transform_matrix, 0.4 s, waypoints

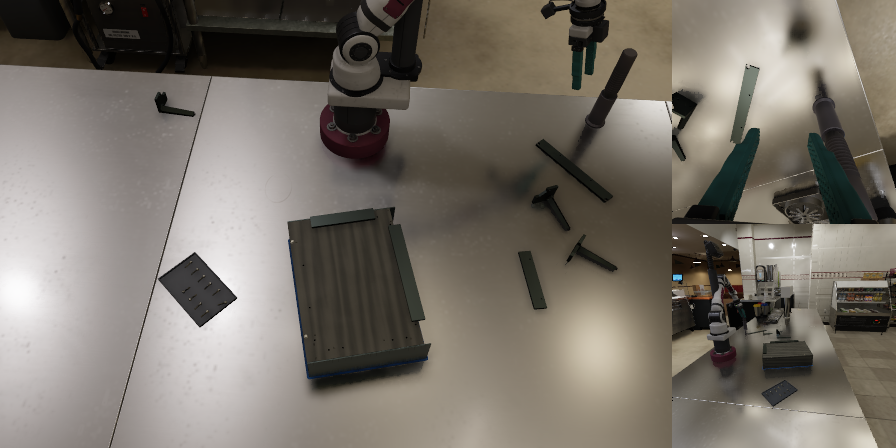R -48 504 176, 19 24 -95, -82 57 -2, 51. Camera 981 36 1108, -54 -5 -84, -8 100 0
matrix: -0.537 -0.822 0.189 -0.048 -0.785 0.570 0.245 0.504 -0.309 -0.017 -0.951 0.176; gripper: 0.051

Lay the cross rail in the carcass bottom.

matrix: -0.684 -0.728 0.046 0.024 -0.729 0.685 -0.001 0.471 -0.030 -0.034 -0.999 0.104; gripper: 0.037
